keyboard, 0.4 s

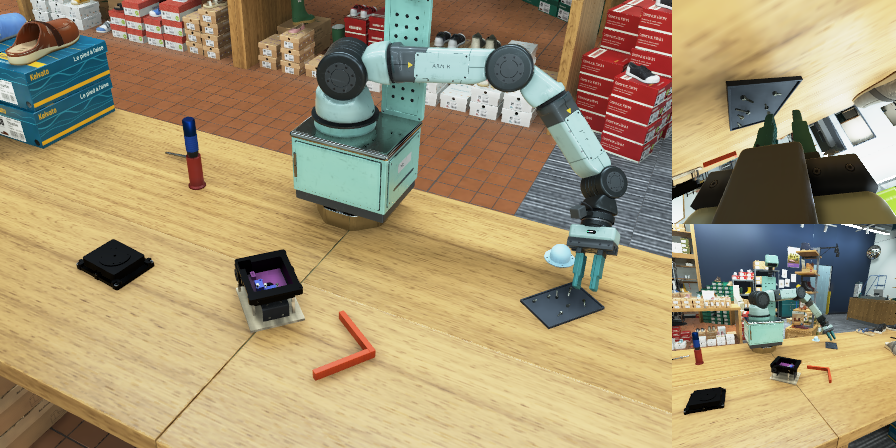R 525 920 1112, -25 67 -70, 80 -26 -54, 24. Camera 973, 0 57 82, 100 0 0

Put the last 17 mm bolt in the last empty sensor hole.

> d4 f9 w1 k1 q13 j9
